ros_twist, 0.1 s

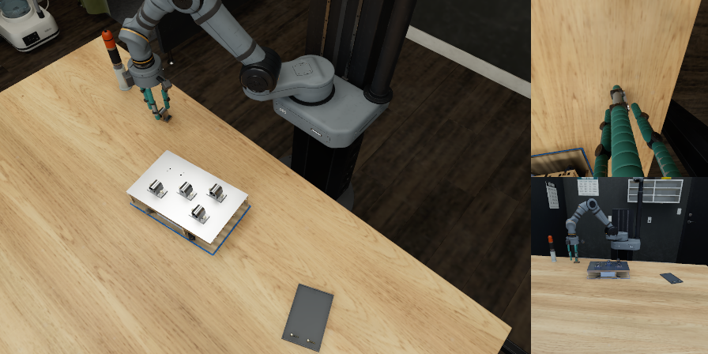R 372 -391 40, 0 0 -100, -71 -71 0, 49. Base. Camera 868 538 1080, -42 -38 -83, -67 74 0

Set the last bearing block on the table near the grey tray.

twist: {linear: {x: 0.001, y: -0.006, z: -0.039}, angular: {x: 0.00, y: 0.00, z: 0.00}}
gripper: {position: 0.048}
cmd_vel: {linear: {x: 0.000, y: 0.000}, angular: {z: 0.00}}
